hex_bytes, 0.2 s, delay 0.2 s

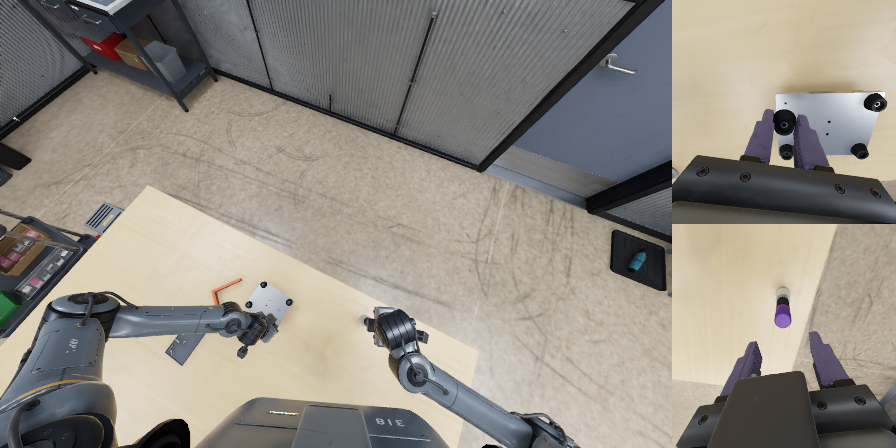R 129 748 -38, 0 100 0, 7 0 100, 60. L -249 940 -50, 1 100 0, -72 0 69, 27. Base. Camera 1056, 0 93 36, 100 0 0

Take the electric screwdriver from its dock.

80480381B8008008005B6800800800800800800FFF800800800
